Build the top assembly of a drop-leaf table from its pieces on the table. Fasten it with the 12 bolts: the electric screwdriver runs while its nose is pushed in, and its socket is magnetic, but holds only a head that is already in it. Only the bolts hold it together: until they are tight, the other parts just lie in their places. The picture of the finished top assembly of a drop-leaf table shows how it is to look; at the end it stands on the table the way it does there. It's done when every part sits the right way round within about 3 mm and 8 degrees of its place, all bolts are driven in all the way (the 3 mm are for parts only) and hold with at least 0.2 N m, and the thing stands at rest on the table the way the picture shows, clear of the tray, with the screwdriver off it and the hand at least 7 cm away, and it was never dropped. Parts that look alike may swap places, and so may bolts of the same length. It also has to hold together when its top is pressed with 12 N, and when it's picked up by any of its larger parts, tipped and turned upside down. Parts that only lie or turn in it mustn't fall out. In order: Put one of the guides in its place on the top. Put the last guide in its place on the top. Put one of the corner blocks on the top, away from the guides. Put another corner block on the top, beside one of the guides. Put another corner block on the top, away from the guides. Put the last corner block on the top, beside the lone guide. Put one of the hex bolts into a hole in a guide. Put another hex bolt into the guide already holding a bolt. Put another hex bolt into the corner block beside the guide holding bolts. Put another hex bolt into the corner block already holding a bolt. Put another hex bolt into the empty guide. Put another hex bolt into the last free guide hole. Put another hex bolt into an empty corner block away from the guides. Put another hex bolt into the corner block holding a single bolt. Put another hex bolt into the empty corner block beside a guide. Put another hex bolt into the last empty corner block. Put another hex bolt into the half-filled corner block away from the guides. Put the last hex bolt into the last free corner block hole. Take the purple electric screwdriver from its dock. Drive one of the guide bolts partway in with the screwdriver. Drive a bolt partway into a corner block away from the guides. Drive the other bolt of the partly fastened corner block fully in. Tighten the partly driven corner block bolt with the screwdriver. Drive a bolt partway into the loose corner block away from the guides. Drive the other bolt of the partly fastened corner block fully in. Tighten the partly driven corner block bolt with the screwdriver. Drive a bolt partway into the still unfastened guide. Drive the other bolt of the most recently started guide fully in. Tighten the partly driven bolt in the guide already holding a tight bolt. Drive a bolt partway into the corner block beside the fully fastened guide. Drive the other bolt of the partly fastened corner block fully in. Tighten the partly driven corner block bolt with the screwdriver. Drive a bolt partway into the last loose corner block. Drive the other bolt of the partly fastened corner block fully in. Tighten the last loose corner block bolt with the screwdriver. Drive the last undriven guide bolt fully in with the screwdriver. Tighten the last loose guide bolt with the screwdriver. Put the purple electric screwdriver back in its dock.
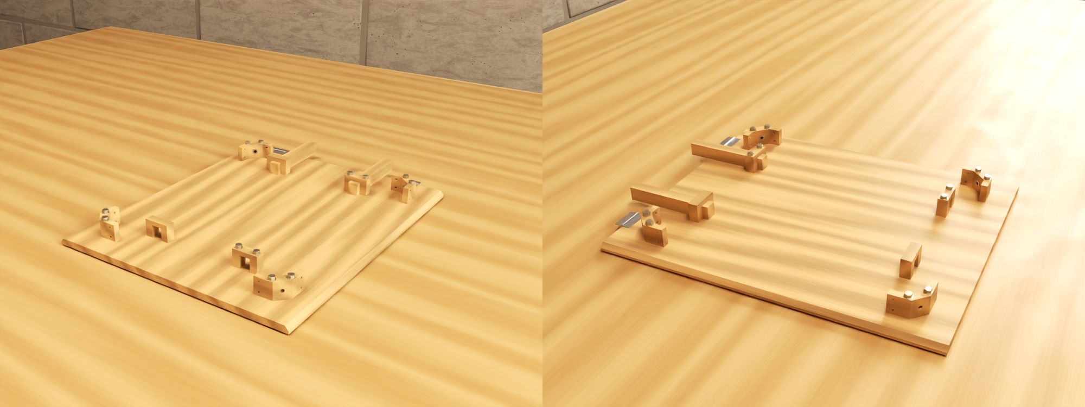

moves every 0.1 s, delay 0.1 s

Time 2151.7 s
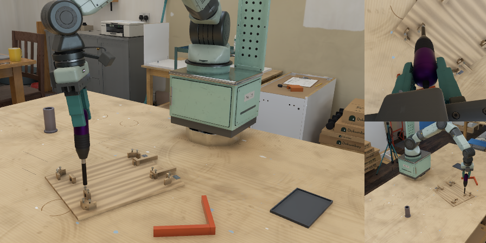C519 R444572451512599500503500600034e495476496

hold
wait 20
R499499500
hold
R499499500
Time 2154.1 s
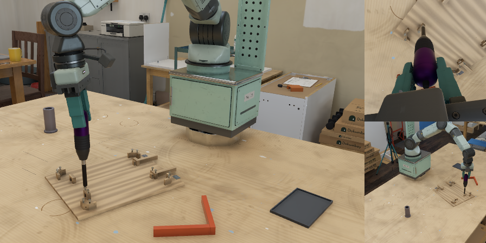C519 R444572451512599500503500600034e494477495

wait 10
R500501500
R500504500
R500505500
R500505500
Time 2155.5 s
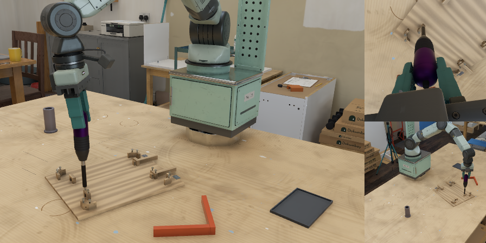C519 R444573451512599500503500600034e494477495

R500506500
hold
hold
hold
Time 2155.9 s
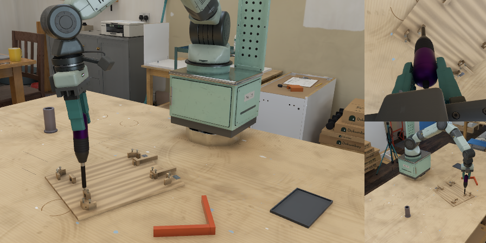C519 R444574451512599500503500600034e494478495

R500503501
R500504501
hold
R500504500
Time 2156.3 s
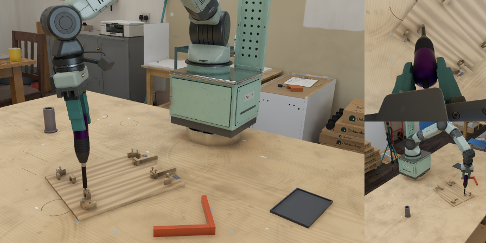C519 R444574451512599500503500600034e494478495

R500504500
hold
R500504500
hold
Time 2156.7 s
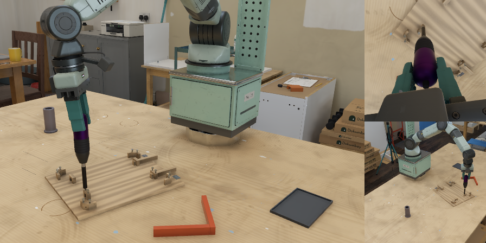C519 R444574451513599500503499600034e494478495

R500505500
hold
hold
hold
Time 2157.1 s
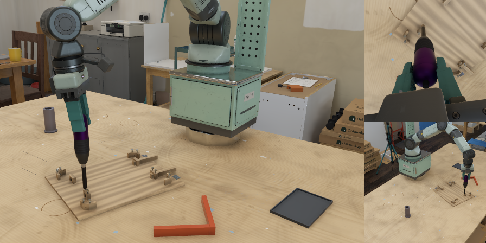C519 R444575451513599500503499600034e494478495

hold
hold
hold
hold
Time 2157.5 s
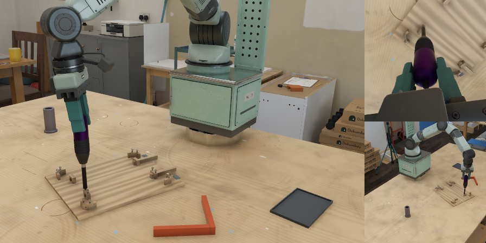C519 R444575451513599500503499600034e494478495

Re485493512
hold
hold
hold
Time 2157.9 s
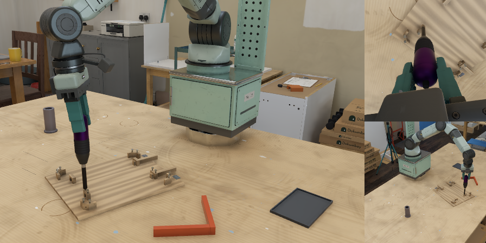C519 R444575451513599500503499600034e490477498

hold
hold
hold
hold
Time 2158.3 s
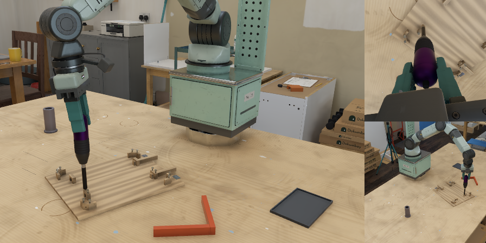C519 R444575451513599500503499600034e490477498

hold
hold
hold
hold
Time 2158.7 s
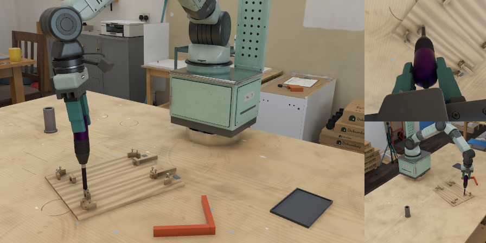C519 R444575451513599500503499600034e490477498

hold
hold
hold
hold
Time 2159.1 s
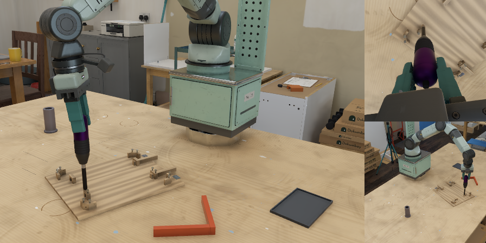C519 R444575451513599500503499600034e490477498

hold
hold
hold
hold
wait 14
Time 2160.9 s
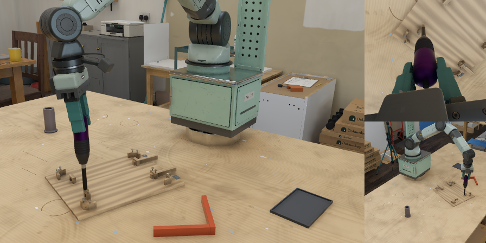C519 R444575451513599500503499600034e490477498

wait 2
R500502502498500501500
R501500505496500501500
R501500508494500501500
R500501511492500501500
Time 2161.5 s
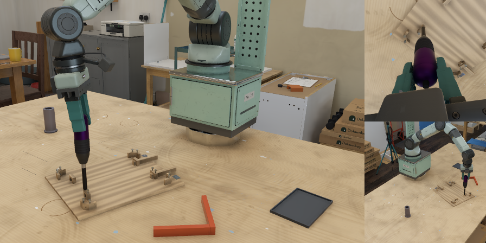C519 R444575452512599498504502600034e490475499

R500502514490500500500
R500502517489500500500
R500502517488500501500
R500503517488500501500
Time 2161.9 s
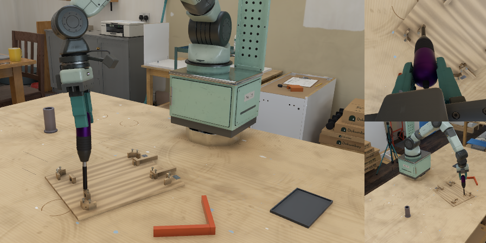C519 R444575457512598484503515599034e488468507

R500504516488500500500
R500505516488500500500
R500505515489500501500
R500505514491500501500
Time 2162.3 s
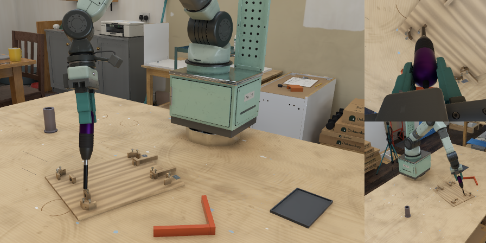C519 R444577464511594467503533594034e482462518

R500505511492500500500
R500503509494500500500
R500500505497500500500
R500497502499500500500
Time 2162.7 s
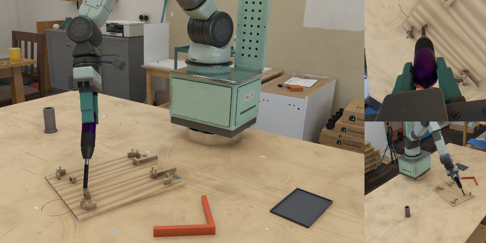C519 R445578469510589456503544590034e475461527

R500491495503500500500
R500484487508500500500
R497478486511500500500
R490477494510500500500
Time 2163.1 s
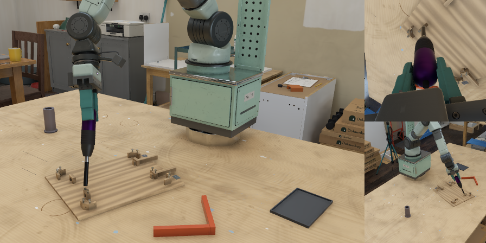C519 R445576467511591460503540592034e479460524

R479479504510500500500
R467484511512500500500
R459489514515500500500
R457494515516500500500
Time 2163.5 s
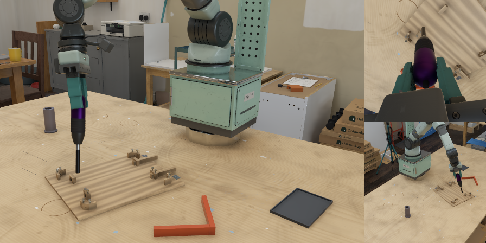C519 R437567468511596476503524597034e484461518

R461499513514500500500
R469503510511500501500
R478505507508500501500
R488505503504500500500
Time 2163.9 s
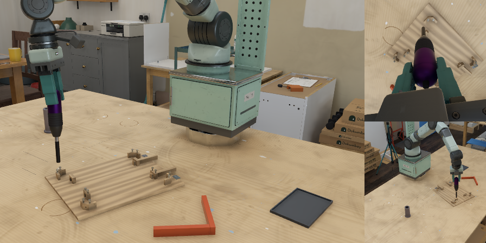C519 R421567473511599496503504600034e478470512

R495504501
R499501500500500500500
hold
hold
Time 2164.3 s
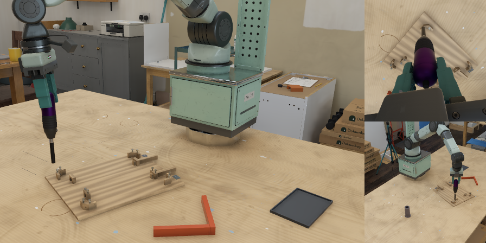C519 R418568474511599499503500600034e475474510

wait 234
R503500499
R506502499
R506505499
R504508500
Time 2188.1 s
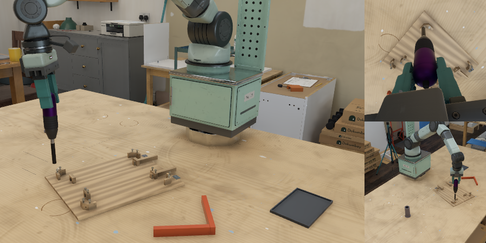C519 R419569474511599499503500600034e476473510

R501508501
R500505500
R500502500
R500501500
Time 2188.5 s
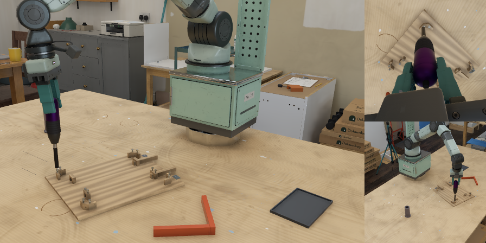C519 R420572474511599499503500600034e476474509

hold
hold
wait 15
R500499501
hold
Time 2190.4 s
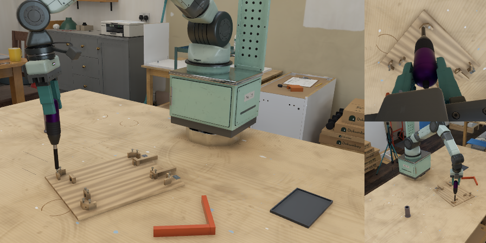C519 R420572474511599499503500600034e476474509

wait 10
R500500500
R500502500
R500504500
R500505500
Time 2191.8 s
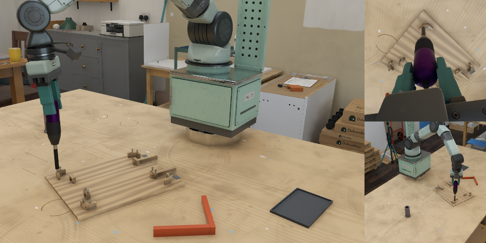C519 R420573474511599499503500600034e476474509

R500505500
R500505501
hold
hold
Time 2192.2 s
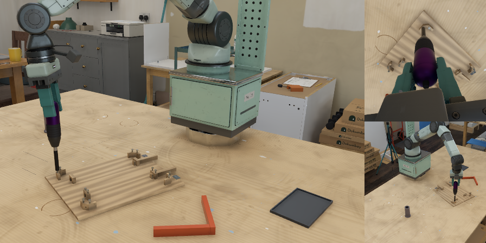C519 R420574474511599499503500600034e475475509

R501503500
R501504500
hold
hold
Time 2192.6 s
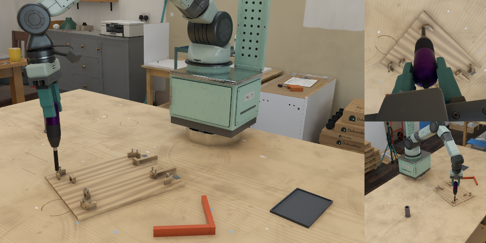C519 R420574474511599499503500600034e475475509

hold
hold
R501504500
hold
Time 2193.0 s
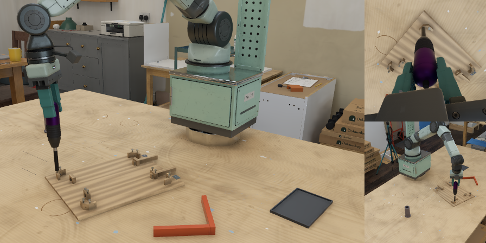C519 R420575474511599499503500600034e475475509

hold
hold
R501504501
hold
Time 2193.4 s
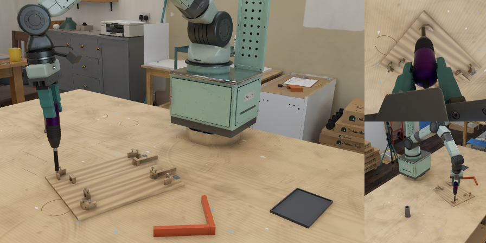C519 R420575474511599499503500600034e475475509

hold
hold
hold
hold
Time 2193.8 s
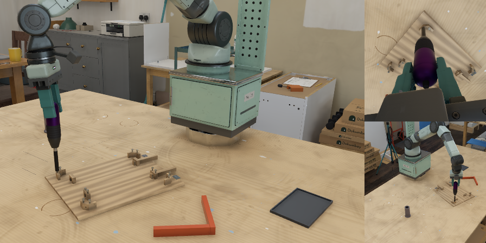C519 R420575474511599499503501600034e475475509

hold
Re494500505
hold
hold
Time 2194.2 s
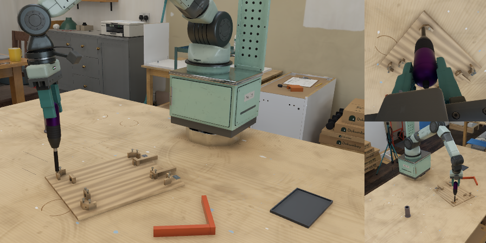C519 R420575474511599499503500600034e475475510

hold
hold
hold
hold
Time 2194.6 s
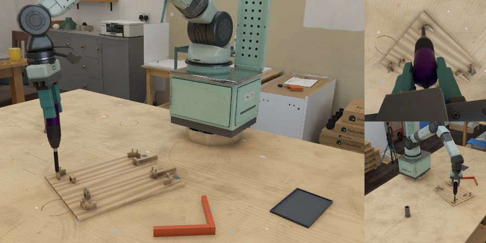C519 R420575474511599499503501600034e474475510

hold
hold
hold
hold
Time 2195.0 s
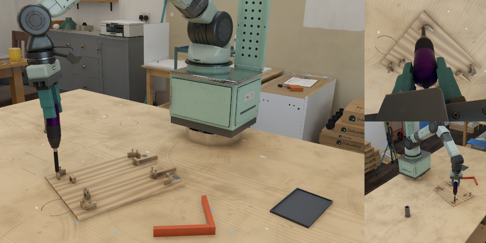C519 R420575474511599499503501600034e474475510

hold
hold
hold
hold
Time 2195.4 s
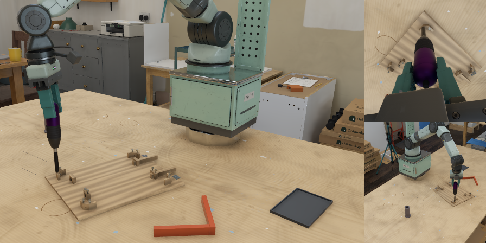C519 R420575474511599499503501600034e474475510

hold
hold
hold
hold
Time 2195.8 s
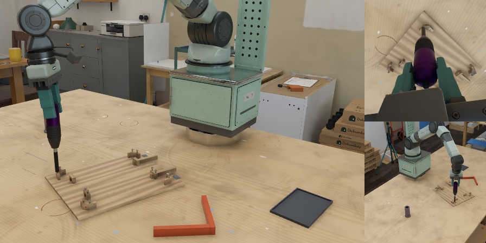C519 R420575474511599499503501600034e474475510

hold
hold
hold
hold
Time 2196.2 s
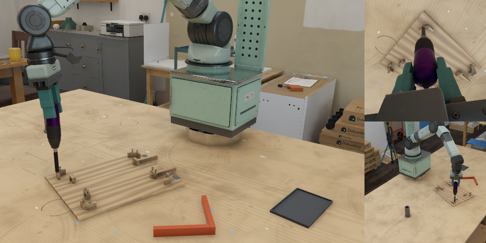C519 R420575474511599499503501600034e474475510

hold
hold
hold
hold
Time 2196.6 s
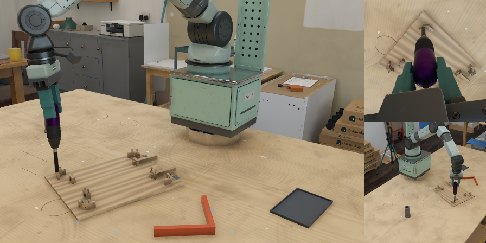C519 R420575474511599499503501600034e474475510

hold
hold
hold
hold
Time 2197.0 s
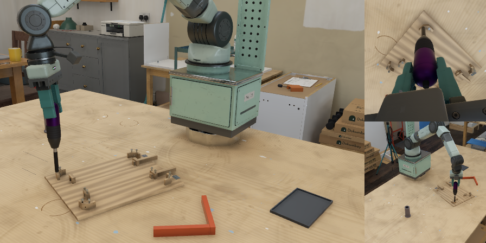C519 R420575474511599499503501600034e474475510

hold
hold
hold
R500502501
